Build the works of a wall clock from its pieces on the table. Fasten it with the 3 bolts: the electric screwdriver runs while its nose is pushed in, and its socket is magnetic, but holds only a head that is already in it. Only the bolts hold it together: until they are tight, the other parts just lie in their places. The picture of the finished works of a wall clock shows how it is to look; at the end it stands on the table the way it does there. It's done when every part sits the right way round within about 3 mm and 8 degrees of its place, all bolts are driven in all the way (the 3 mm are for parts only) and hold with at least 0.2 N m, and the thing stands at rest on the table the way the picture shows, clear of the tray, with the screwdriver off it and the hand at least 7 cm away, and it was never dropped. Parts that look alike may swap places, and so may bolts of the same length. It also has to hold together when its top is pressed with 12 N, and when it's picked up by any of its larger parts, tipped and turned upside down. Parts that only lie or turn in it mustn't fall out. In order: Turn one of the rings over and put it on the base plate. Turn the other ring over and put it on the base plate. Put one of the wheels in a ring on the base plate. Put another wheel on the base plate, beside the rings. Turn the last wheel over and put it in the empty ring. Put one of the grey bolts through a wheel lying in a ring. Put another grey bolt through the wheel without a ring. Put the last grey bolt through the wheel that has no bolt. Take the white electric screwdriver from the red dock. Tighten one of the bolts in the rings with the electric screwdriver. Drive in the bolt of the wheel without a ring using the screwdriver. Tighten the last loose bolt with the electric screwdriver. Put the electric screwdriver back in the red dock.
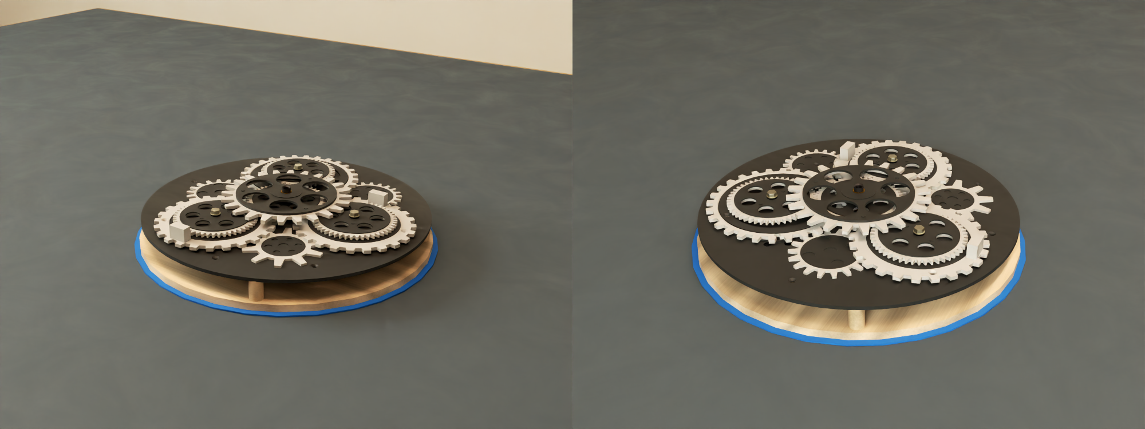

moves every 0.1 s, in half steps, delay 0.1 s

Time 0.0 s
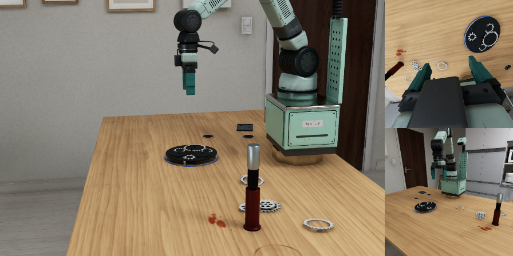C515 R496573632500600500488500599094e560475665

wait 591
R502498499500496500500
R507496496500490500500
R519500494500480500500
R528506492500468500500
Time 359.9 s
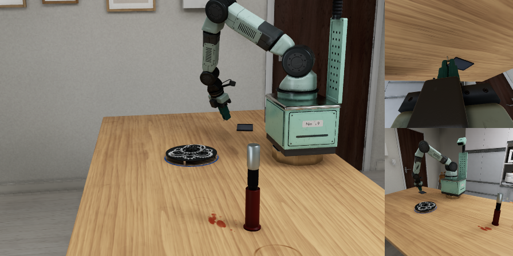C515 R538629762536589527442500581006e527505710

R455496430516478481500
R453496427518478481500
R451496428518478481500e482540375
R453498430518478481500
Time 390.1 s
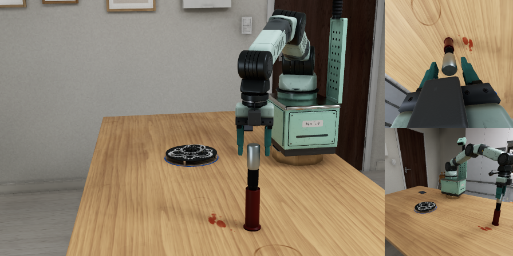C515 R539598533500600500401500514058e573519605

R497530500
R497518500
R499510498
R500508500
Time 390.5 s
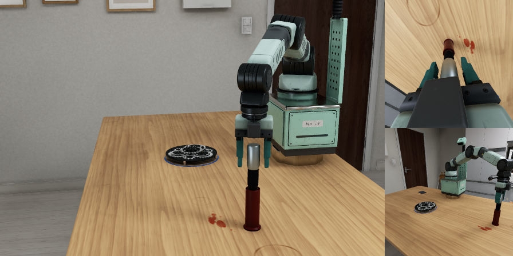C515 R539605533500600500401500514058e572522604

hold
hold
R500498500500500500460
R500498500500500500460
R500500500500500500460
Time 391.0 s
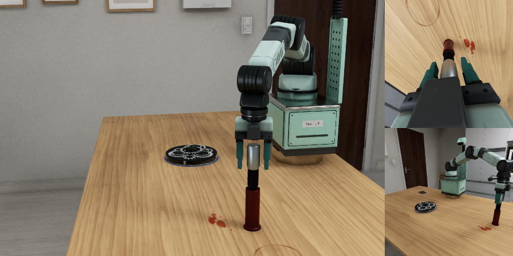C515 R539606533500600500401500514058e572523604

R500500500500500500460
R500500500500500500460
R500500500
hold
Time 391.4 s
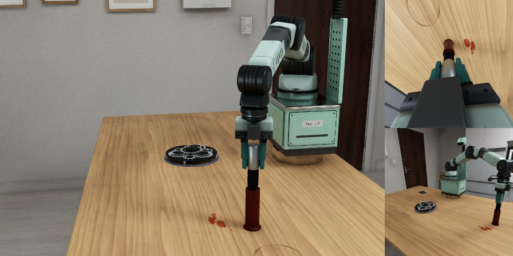C515 R539606533500600500401500514034e572523604

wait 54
R500498500
R500482500
R501458502
R503424500e512472508
R503402497
R500396500
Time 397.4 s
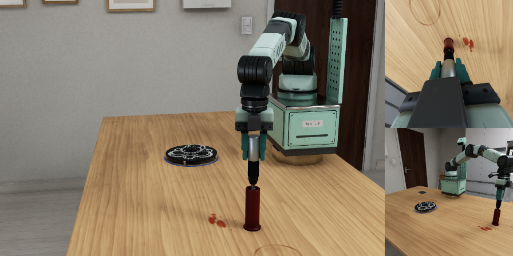C515 R539597533500600500401500514034e573519605

R495404510
R489420533
R480442560497500500500
R473464584
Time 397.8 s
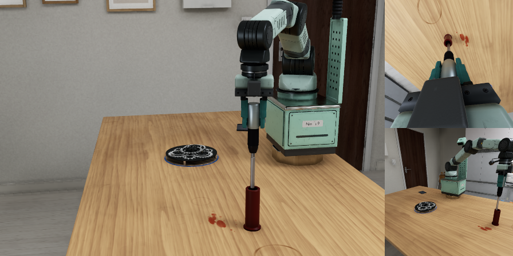C515 R538577537500600500401500514034e574510610

R467480603497500500500
R464492608496500498500
R461494608496500498500
R461496605497500500500
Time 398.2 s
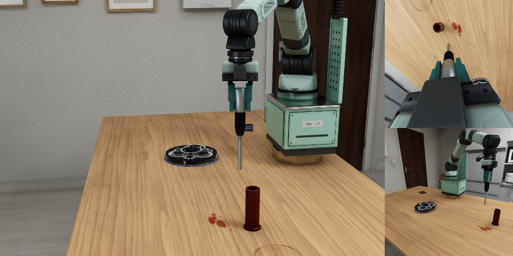C515 R531572558500600496401501514034e574490625

R458496605496500501500e499456559
R458498605
R461498602497500500500
R462500606496500498500
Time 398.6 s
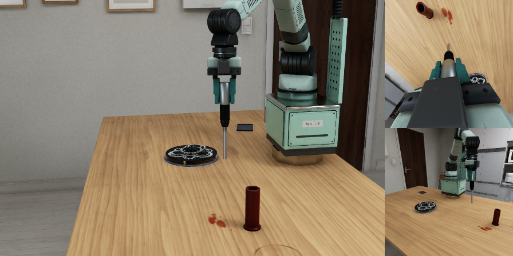C515 R522572580500600493401501514034e573480639

R465500604496500498500
R464502605497500500500
R461504605497500500500
R464504605496500498500
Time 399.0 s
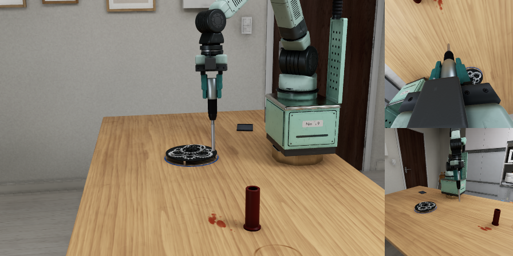C515 R514572603501599490401502514034e571474652

R464504605494500500500
R464506602
R463508604497500500500e486498530
R463508604496502501500
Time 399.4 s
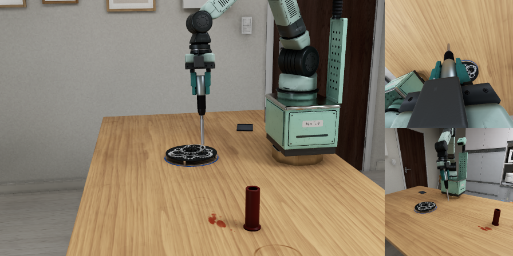C515 R506574627502599486401503513034e568472662

R464510608497500500500
R464512605496500498500
R462516606
R464520602496500501500
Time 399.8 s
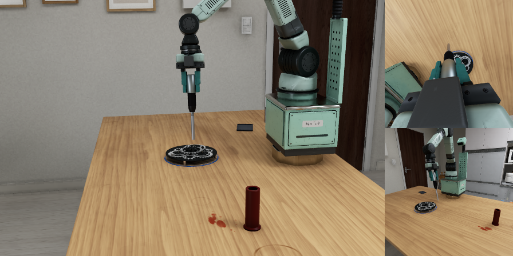C515 R498576650502599483401504514034e563472669

R464522599496500501500
R464528599497500500500
R466532595497500500500
R470538584497500500500e451530529
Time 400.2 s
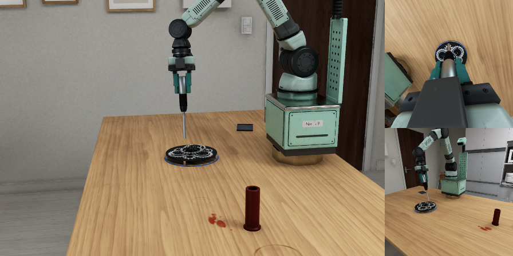C515 R490582672502598480401505513034e554476677

R475540569497500500500
R485538544
R493532522
R497524508
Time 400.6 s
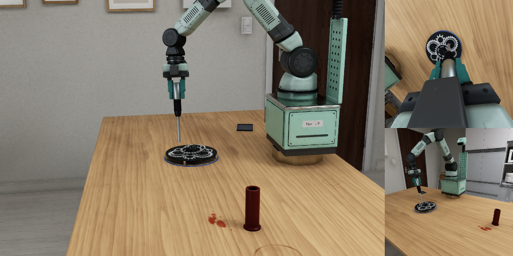C515 R484591687503598478401506513034e544482683

R497512500
R500504497
hold
R500498500
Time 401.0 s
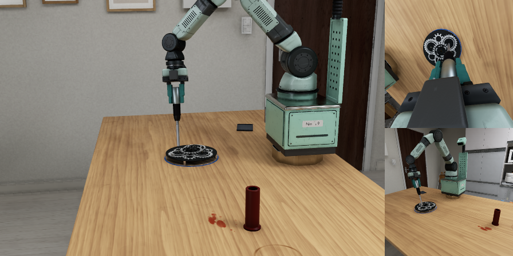C515 R484594688502598478401505513034e542484683

R500496500497500500500
hold
R500498500500500500500
hold
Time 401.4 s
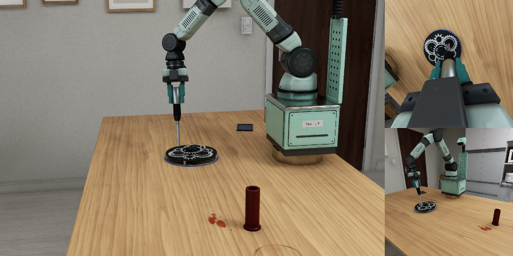C515 R484594688503597477401506513034e542484684

hold
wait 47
R500500500
R500502500
R498506501
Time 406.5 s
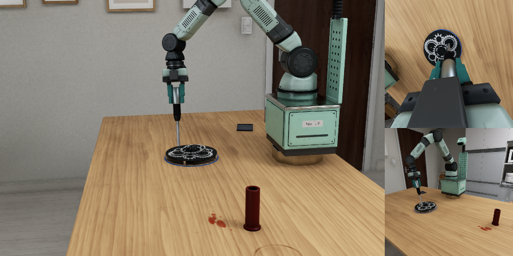C515 R484594688502597478401506513034e542484683

R498510501
R500510503
R501510502
R500508500
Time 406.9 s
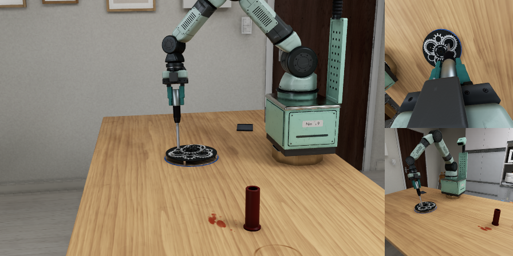C515 R484597688503597478401506513034e541485684

R500506500
R500504500
hold
R500502500
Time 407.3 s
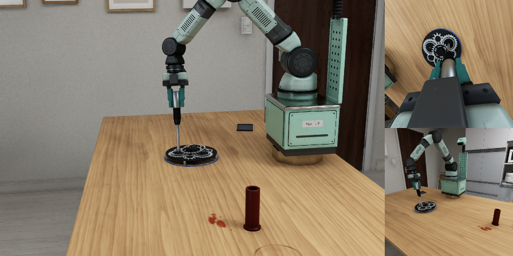C515 R484598688503597478401506513034e540486684

R500500500
hold
hold
hold
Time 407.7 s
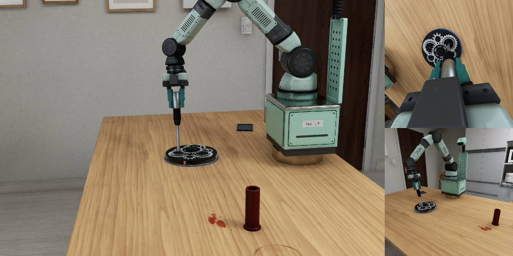C515 R484599688503597478401506513034e540486684

hold
hold
hold
R499500498
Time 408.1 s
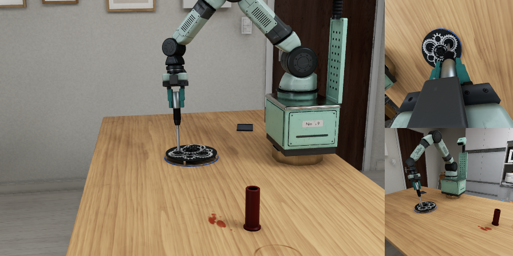C515 R484599688503597478401506513034e540486684

R499502498
hold
R500500500
R500502500
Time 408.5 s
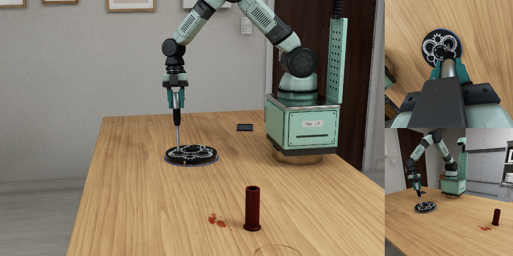C515 R484599688503597478401506513034e539486684

hold
R500498500
hold
hold
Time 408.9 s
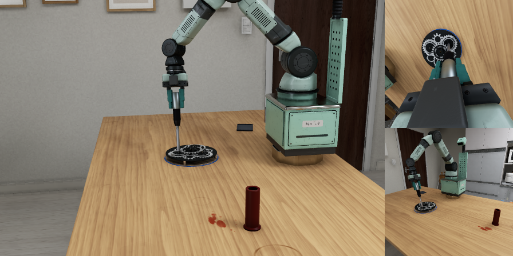C515 R484599688503597478401506513034e539486684

hold
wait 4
R500498494503500500500
R501496486508500501500
R503496479514500501500
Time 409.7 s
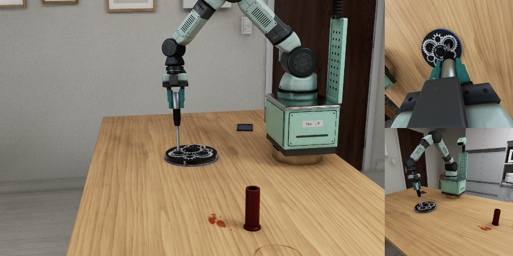C515 R484599687503598479401505513034e539486683

R503494476515500503500
R503494473518500503500
R503496473518500503500
R503496476515500503500
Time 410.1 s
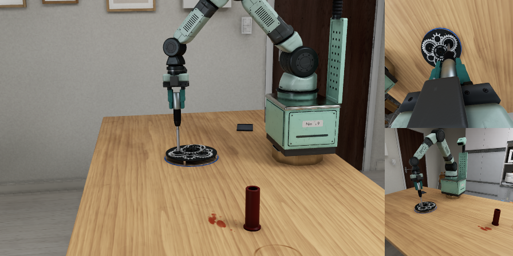C515 R484598682501600491401502514034e542484675

R501496480513500502500
R500496487508500501500
hold
hold
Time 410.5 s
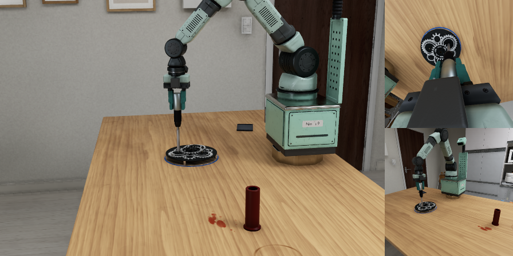C515 R485598678500600500401500514034e544484668

hold
hold
hold
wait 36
R500502500
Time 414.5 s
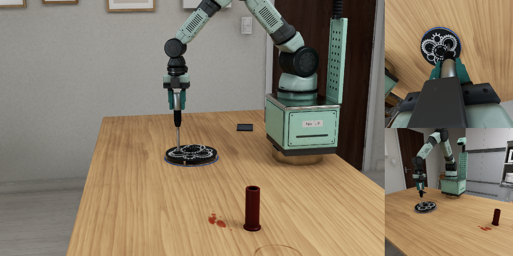C515 R485598678500600500401500514034e544484668

R500508500
R500510500
R500512500
hold
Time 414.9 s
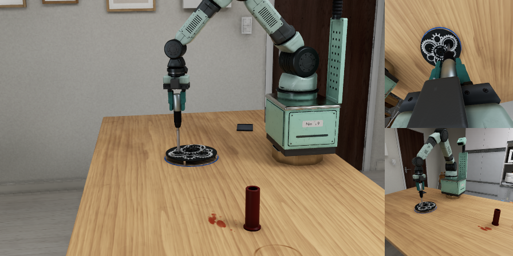C515 R485599678500600500401500514034e544485668

R500506500
R500506500
R500508500
hold
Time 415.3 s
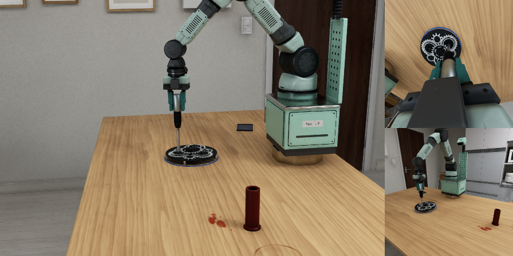C515 R485599678500600500401500514034e543485668

R500508500
hold
R500510500
hold
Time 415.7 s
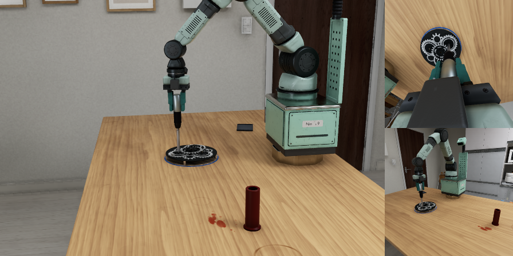C515 R485599678500600500401500514034e543485668

hold
hold
hold
hold
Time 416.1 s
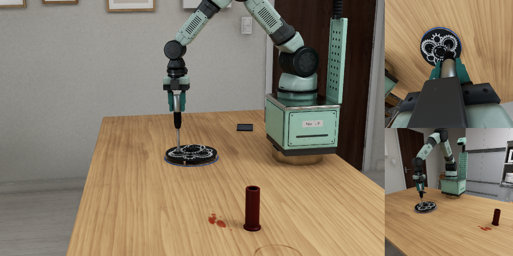C515 R485600678500600500401500514034e543485668

hold
R500508500
R500510500
hold
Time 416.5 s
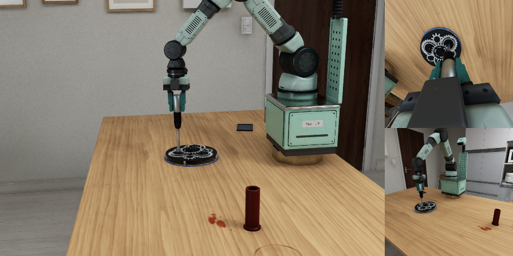C515 R485600678500600500401500514034e543485668

hold
hold
hold
hold
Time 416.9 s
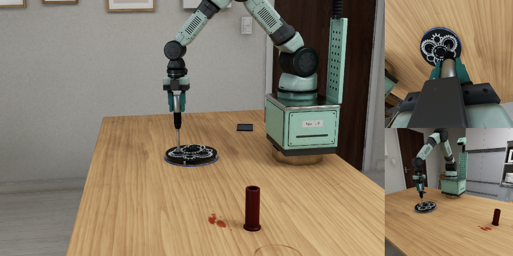C515 R485600678500600500401500514034e543485668

hold
hold
R502508499
hold
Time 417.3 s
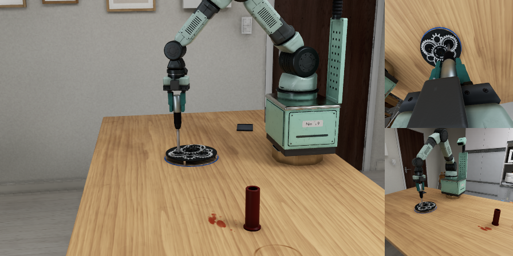C515 R485600678500600500401500514034e543485668

R500508500
hold
R500510500
hold
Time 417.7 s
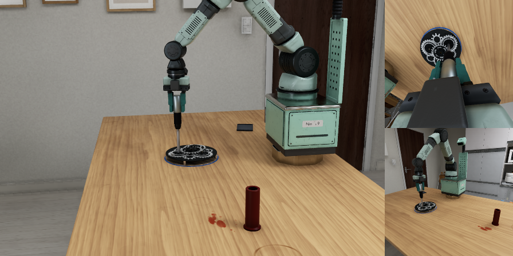C515 R485600678500600500401500514034e543485668

hold
hold
hold
hold
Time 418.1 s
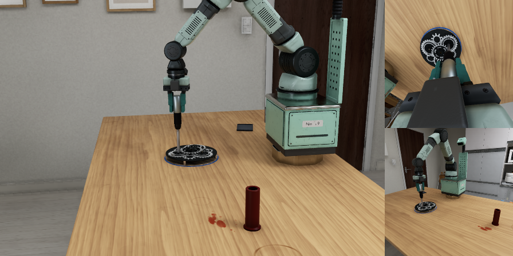C515 R485600678500600500401500514034e543485668

hold
hold
hold
hold
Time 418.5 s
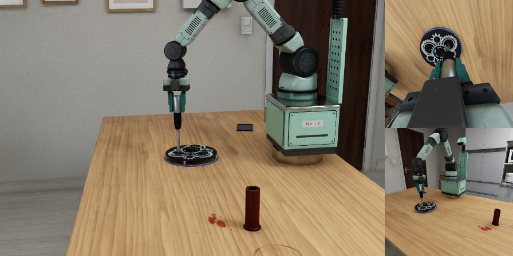C515 R485600678500600500401500514034e543485668

hold
hold
hold
R500510500
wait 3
Re490492617
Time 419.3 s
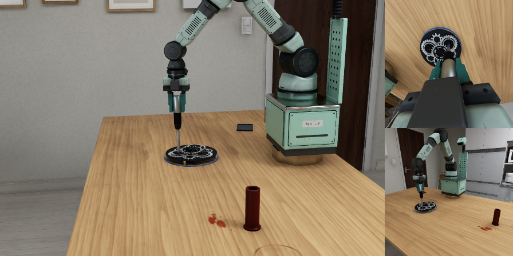C515 R485600678500600500401500514034e543485668

hold
hold
hold
hold
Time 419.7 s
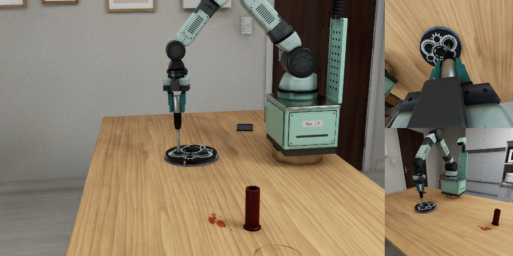C515 R485600678501600501401500514034e542484683

R500510497
hold
hold
hold
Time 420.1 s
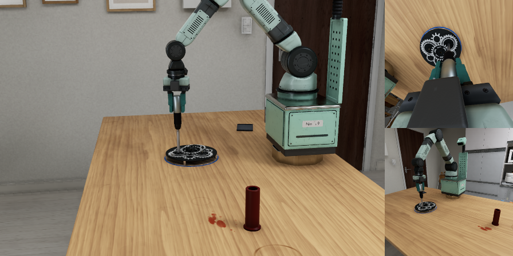C515 R485600678500600501401500514034e542484682

hold
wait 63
R500504500
R500494500
R504478505
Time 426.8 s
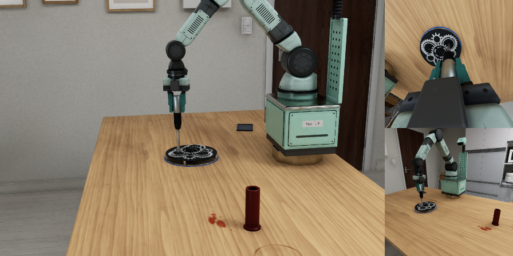C515 R485600678500600501401500514034e542484683

R510464515499500498500
R522458534500500494500
R532468549501500492500
R538484557502500490500
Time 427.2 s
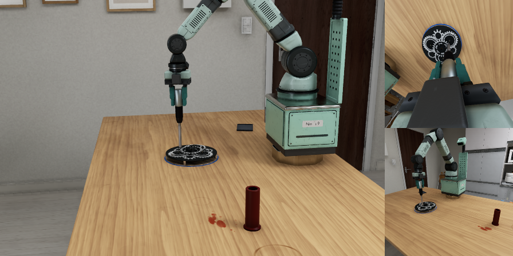C515 R487594682502600500401502514034e547480685

R536494554502500490500
R528502542502500493500
R518508527500500494500
R509510516
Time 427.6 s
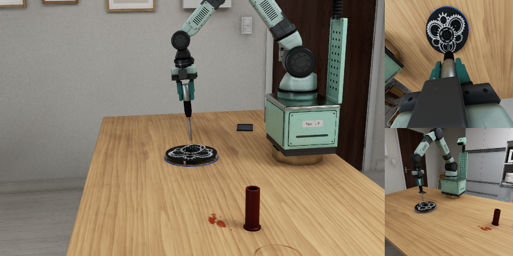C515 R495592693508600501401508514034e550478689

R502508506
R500506500
R500502500
hold
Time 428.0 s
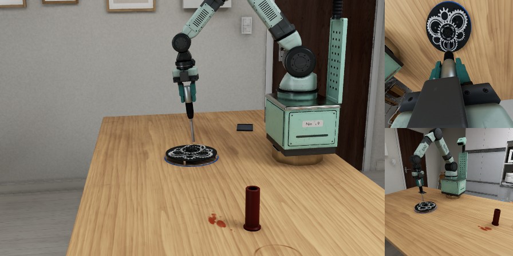C515 R496594695510600501401509514034e548479690

hold
hold
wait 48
R500502503
R501504507
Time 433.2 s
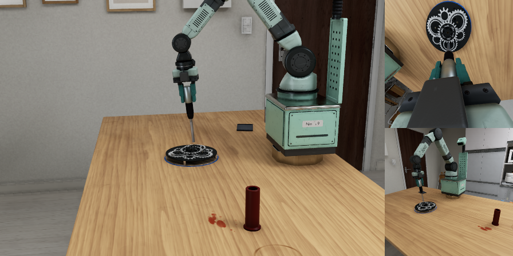C515 R496595695510600501401509514034e548479690

R502506509
R504506507
R502506506
R500506506
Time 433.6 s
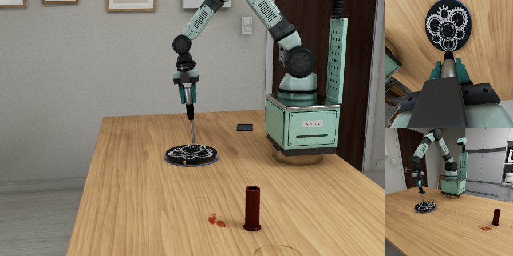C515 R496596697510600501401509514034e548480691

R500504503
R501502502
R503502500
R502504499
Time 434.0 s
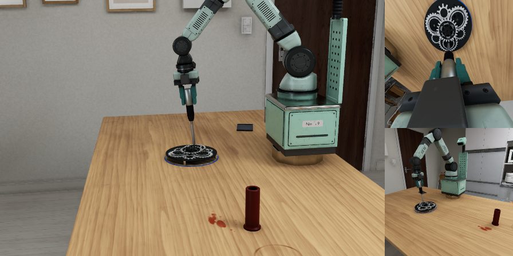C515 R496597697510600501401509514034e547480692

hold
R499502498
hold
hold
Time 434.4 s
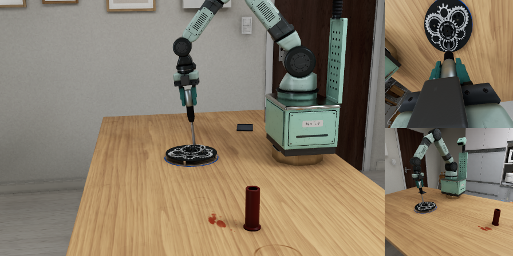C515 R496599697510600502401509514034e547481691

R500498500
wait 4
R503500500
hold
R506502500500500503500
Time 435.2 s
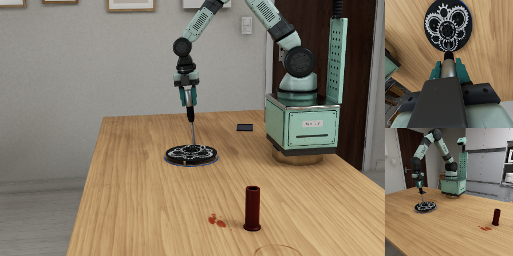C515 R497599697509600502401509514034e547481691

R508500501498500504500
R511500501500500506500
R511500501500500506500
R511500501498500507500
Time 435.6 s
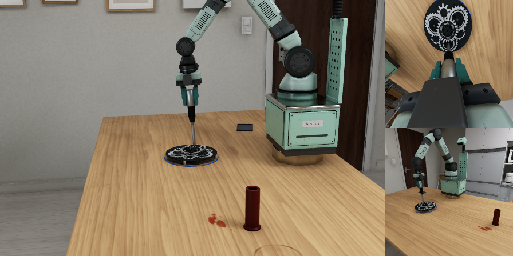C515 R498598697506600501401506514034e549479692

R510500502498500507500
R508500501
R506500500500500503500
hold
